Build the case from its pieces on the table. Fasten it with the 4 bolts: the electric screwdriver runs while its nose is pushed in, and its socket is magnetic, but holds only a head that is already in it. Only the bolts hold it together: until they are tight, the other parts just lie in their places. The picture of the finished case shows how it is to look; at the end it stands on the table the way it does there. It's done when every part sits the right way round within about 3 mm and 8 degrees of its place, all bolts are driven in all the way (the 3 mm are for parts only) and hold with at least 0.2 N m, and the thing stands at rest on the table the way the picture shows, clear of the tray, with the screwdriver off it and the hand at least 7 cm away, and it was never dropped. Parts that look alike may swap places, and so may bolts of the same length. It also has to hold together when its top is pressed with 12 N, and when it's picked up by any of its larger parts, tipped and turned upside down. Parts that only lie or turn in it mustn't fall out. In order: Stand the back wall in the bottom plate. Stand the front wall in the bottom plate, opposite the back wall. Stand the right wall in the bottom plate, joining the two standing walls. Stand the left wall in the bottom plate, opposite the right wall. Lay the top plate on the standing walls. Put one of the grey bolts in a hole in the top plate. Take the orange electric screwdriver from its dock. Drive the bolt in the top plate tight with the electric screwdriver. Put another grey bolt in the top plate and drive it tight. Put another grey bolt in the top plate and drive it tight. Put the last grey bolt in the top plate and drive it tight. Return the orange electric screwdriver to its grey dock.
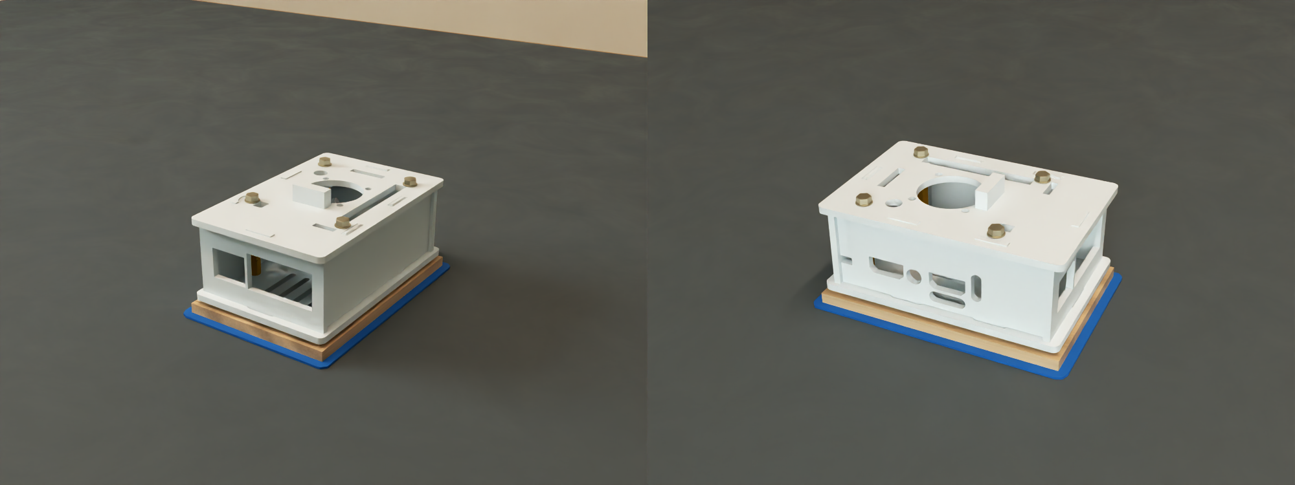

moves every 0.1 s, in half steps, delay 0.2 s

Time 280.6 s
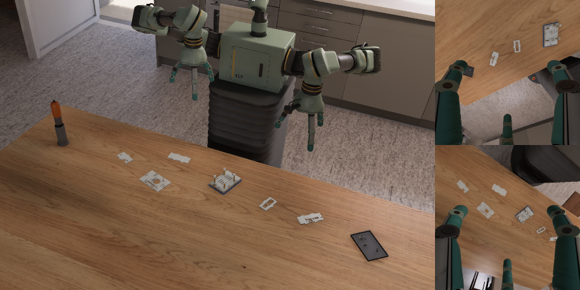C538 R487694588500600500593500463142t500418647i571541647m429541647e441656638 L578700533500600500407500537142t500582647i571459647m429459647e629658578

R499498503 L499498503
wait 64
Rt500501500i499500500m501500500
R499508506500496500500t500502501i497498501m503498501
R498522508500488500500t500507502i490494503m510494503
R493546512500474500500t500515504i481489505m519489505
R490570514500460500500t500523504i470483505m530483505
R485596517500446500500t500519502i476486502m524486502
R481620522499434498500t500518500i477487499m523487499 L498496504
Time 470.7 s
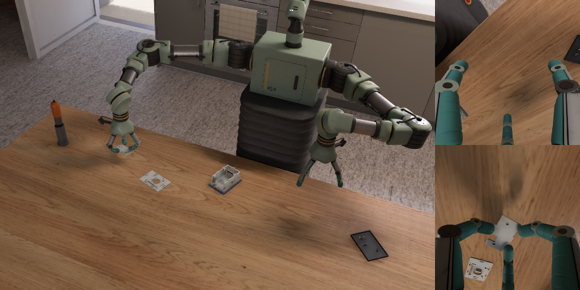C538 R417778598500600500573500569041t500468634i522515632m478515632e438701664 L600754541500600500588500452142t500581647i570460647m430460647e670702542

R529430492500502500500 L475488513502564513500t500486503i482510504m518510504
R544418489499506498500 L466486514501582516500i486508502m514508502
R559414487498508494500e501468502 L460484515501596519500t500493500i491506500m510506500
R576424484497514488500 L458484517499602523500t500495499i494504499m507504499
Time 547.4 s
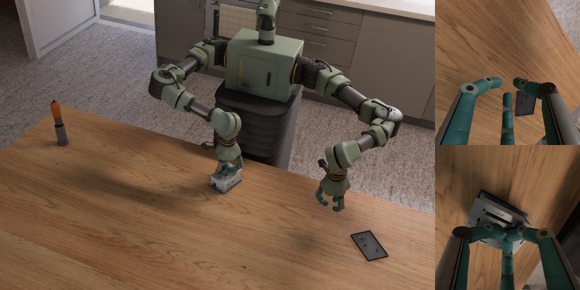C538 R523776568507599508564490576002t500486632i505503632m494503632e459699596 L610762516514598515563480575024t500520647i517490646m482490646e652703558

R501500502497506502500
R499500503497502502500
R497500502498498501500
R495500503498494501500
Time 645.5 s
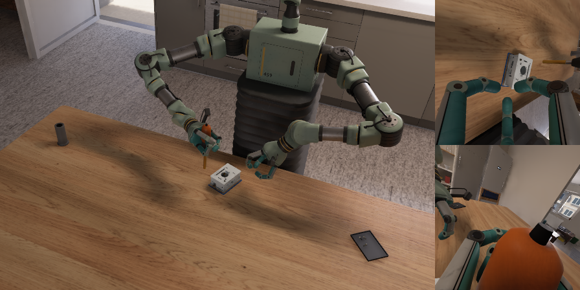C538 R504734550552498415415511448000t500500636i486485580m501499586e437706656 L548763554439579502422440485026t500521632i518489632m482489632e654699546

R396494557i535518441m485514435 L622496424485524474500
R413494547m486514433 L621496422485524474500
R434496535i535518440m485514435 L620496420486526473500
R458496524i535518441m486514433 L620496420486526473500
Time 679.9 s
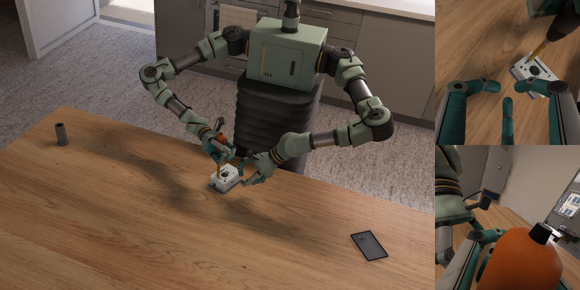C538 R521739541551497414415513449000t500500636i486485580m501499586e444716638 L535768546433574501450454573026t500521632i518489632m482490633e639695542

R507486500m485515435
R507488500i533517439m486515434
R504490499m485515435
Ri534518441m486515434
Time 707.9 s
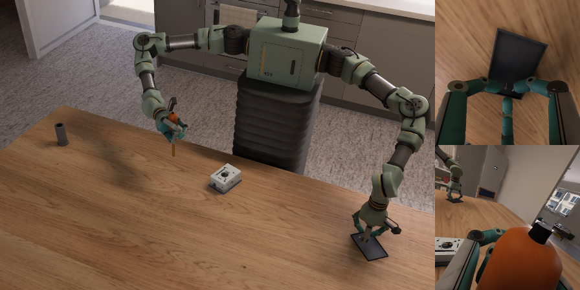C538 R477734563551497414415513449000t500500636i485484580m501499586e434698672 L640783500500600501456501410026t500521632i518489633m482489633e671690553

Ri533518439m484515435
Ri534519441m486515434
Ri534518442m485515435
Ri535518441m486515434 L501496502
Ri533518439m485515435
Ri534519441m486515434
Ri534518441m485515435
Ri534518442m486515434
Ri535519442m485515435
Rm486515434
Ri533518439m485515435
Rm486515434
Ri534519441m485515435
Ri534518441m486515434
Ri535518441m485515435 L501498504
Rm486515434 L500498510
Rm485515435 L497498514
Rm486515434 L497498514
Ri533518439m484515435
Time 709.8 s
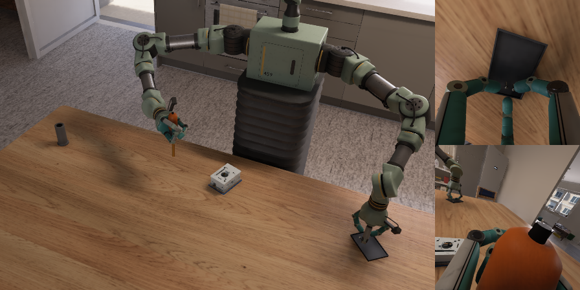C538 R477734562551497414415513449000t500500636i485484580m501499586e434698672 L640783500500600501456501410026t500521632i518489633m482489633e672690553

Ri534519441m486515434
Ri534518442m484515435
Ri535518441m485514434
Rm484515435
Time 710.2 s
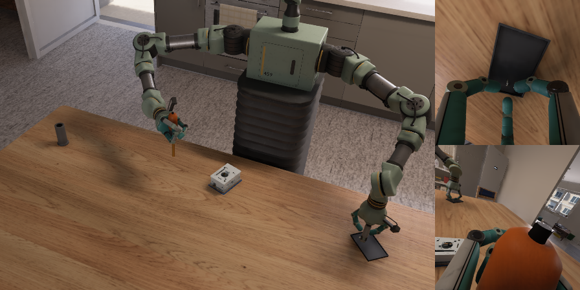C538 R477734563551497414415513449000t500500636i485484580m501499586e434698672 L640783501500600501456501410026t500521632i518489633m482489633e672690553

Rm485514434
Rm484515435
Ri534519441m485514434
Rm484515435
Ri534518442m485514434
Ri535518441m484515435
Ri533518439m485514434
Ri534519441m484515435
Ri534518441m486514434
Ri535518441m484515435
Rm486515434
Ri534519441m485515435
Rm486515434 Lt500495500i496502500m504503500
Ri534518442m485515435
Rm486515434 Lt500499500i499501500m501501499
Ri535518441m485515435 Lt500496498i495503497m505503497
Rm486515434 L501498502499498498500t500493496i491505494m509505494
Ri533518439m485515435 L501506502499496498500t500492496i490506494m510505494
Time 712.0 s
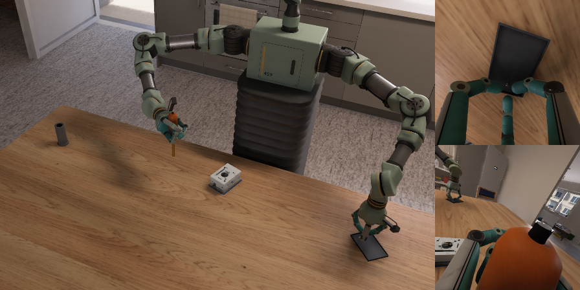C538 R477734563551497414415513449000t500500636i485484580m501499586e434698672 L640783501500600501456501410019t500517633i516491632m485492632e672690553

Ri533517439m486515434 L503514501500492500500i494504496
Ri534519441m485515435 L501520502t500505503i505497504m495497504
Rm486515434 L500520500i506496505
Rm485515435 L501516502
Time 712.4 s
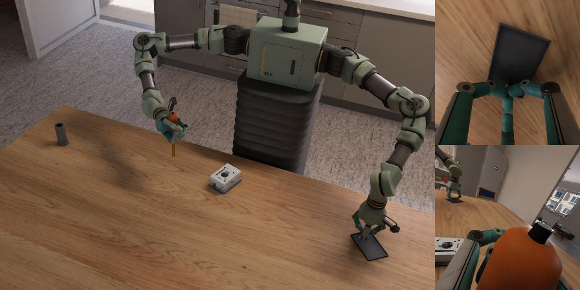C538 R477734563551497414415513449000t500500636i485484580m501499586e434698672 L640785501500600501458501409002t500510629i508496628m492496628e672691553

Ri534518442m486515434 L501512502m497498502
Rm485515435
Ri535518441m486515434 L501504504
Ri533518439m484515435 Lt500501501
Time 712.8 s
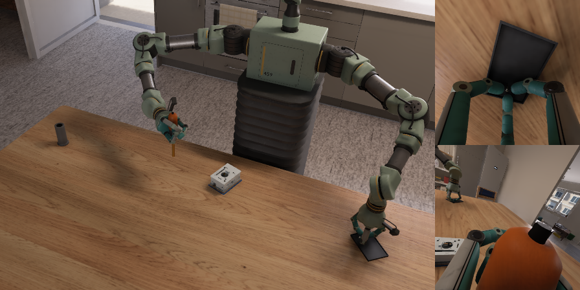C538 R477734563551497414415513449000t500500636i485484580m501499586e434698672 L640787501500600501459500409014t500515631i513492632m487493632e671692553

Ri534519441m486515434
Ri534518442m484515435 Lt500501502m498499502
Ri534518441m485514434
Ri536518441m484515435
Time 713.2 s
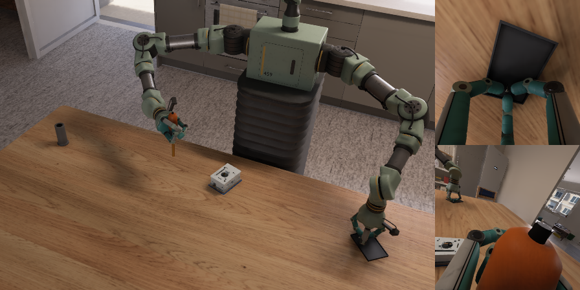C538 R477734563551497414415513449000t500500636i485484580m501499586e434698672 L640787501500600500459500409014t500515631i514492632m487493631e671692553

Rm485514434 Lt500496501i496502500m503502501
Ri534519441m484515435
Rm485514434 Lt500496501i496502500m503502501
Rm484515435 Lt500501500i498501499m501501499
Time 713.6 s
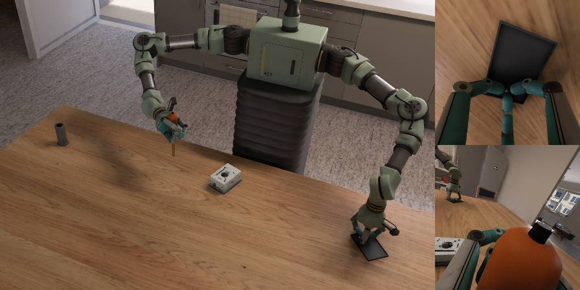C538 R477734563551497414415513449000t500500636i485484580m501499586e434698672 L640787501500600500459500409010t500513632i512493633m488493632e671692553

Rm485514434 Lt500499499i496503497m504502497
Ri534518442m484515435 Lt500496498i493504495m507504495
Ri535518441m485514434 Lt500496499
Ri533518439m484515435 Lt500498500i497502498m502501499
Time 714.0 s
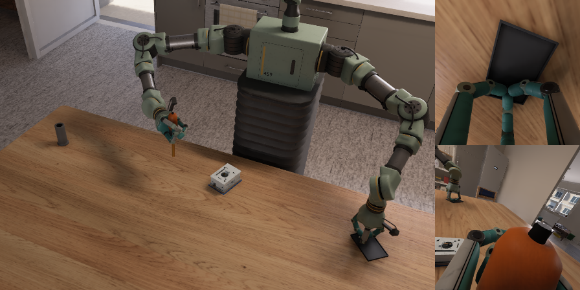C538 R477734563551497414415513449000t500500636i485484580m501499586e434698672 L640788501500600500459500409003t500510630i508495631m492496630e671692553

Ri533517439m485514434 Li497504498m502501499
Ri534519441m484515435 Lt500498499i496504497m503502498
Rm485514434 Lt500497499i496505497m504502498
Rm484515435 Li496505496
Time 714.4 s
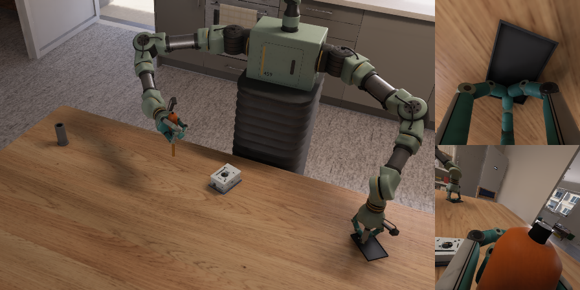C538 R477734563551497414415513449000t500500636i485484580m501499586e434698672 L640788501500600500459500409001t500509630i507494631m493496630e671692553

Ri534518442m485514434 L502498503
Ri535518441m484515435 L502492503
Ri533518439m486515434 L501484502
Rm485515435 L501476502
Ri533517439m486515434 L500472500
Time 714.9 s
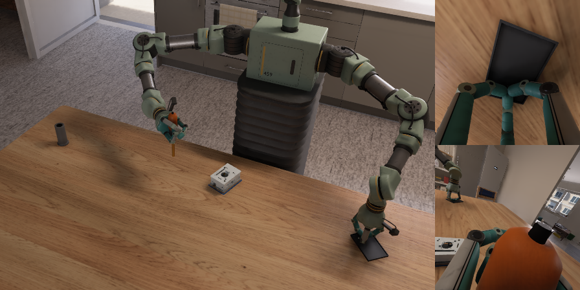C538 R477734563551497414415513449000t500500636i485484580m501499586e434698672 L640788501500600501459501409001t500509631i508495631m493496630e671692553

Ri534519441m485515435 L500474500t500497498i495502497m504502497
Ri534518441m486515434 L498480501
Rm485515435 L501502504m504502498
Ri534518442m486515434
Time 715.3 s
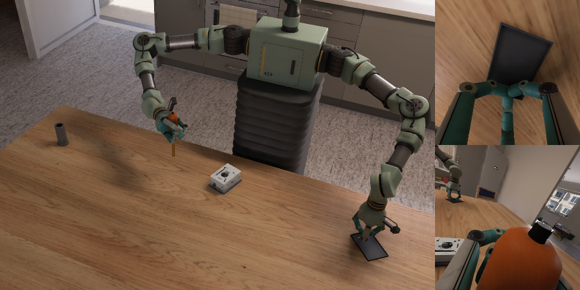C538 R477734563551497414415513449000t500500636i485484580m501499586e434698672 L640784501500600501459501409000t500508631i507497630m494497630e672690553

Ri536519442m485515435 Lt500497499
Rm486515434 L501502502i495502497
Ri533518439m485515435
Ri534519442m486515434 Lt500497498
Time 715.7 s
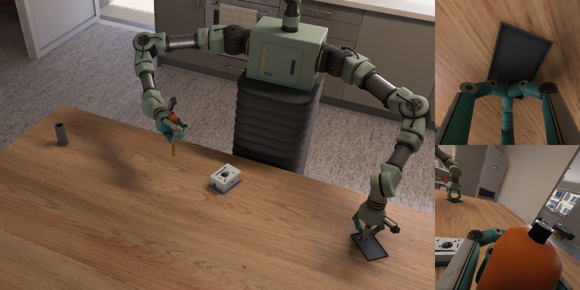C538 R477734562551497414415513449000t500500636i485484580m501499586e434698672 L640785501500600501459501409000t500508631i507497630m494497630e672691553

Rm484515435 Lt500498499i496502498m503502498
Ri534518442m486515434 Lt500503500i501499500m498499500
Ri535518441m484515435 Lt500507501i506496501m493496502
Rm485514434 Lt500507501i507495501m492495502
Ri533518439m484515435 Li506496502
Ri534519441m485514434 Lm497498501
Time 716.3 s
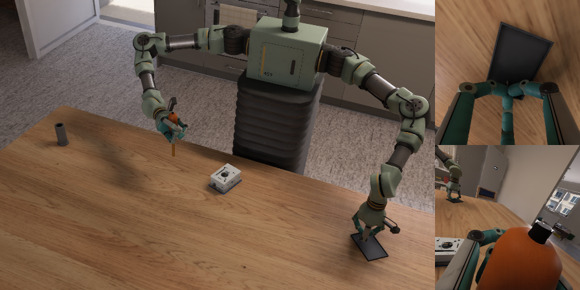C538 R477734563551497414415513449000t500500636i485484580m501499586e434698672 L640785501500600501459501409006t500512632i509495631m491495631e672691553

Ri534518441m484515435
Rm485514434 Lt500502500i501499500m499499500
Ri534518442m484515435 Lt500506500i504498500m496497500
Rm485514434 Li504498500
Ri535518441m484515435
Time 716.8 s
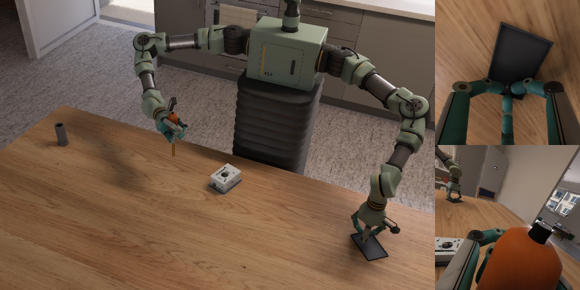C538 R477734563551497414415513449000t500500636i485484580m501499586e434698672 L640785501500600501459501409017t500516632i514492633m486492632e672691553

Ri533518439m485514434 Li502499500
Rm484515435 Lm499500500
Ri533517439m485514434
Ri534519441m484515435
Ri534518441m485514434
Rm484515435
Ri534518442m485514434
Rm484515435
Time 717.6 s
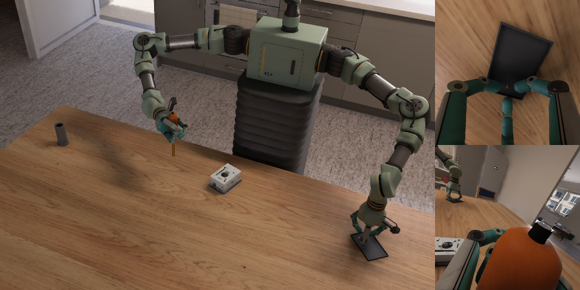C538 R477734563551497414415513449000t500500636i485484580m501499586e434698672 L640785501500600501459501409026t500521632i518490633m482489633e672691553

Ri535518441m485515434
Ri533518439m484515435
Rm486515434
Ri534519442m485515435
Ri534518441m486515434
Ri536518441m485515435
Rm486515434
Rm485515435
Ri534519441m486515434
Rm485515435
Rm486515434
Ri534518442m484515435
Rm486515434
Ri535518441m484515435
Ri533518439m485514434
Rm484515435 L499492503500504500500
Ri534519442m485514434 L498488501498506501500
Ri534518441m484515435 L498486501
Ri536518441m485514434 L499490503500504500500
Rm484515435
Rm485514434
